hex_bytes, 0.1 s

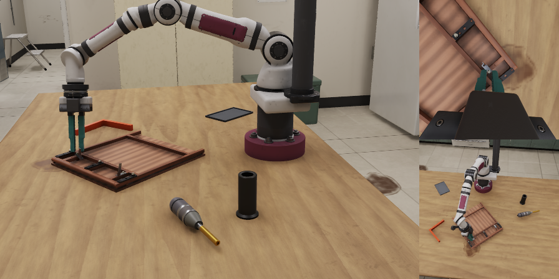R -371 453 1270, -2 97 -22, -100 -3 -4, 11. Camera 1254, -1 33 95, 100 2 0

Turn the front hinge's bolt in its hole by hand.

7FF80380B7F5809815DD9
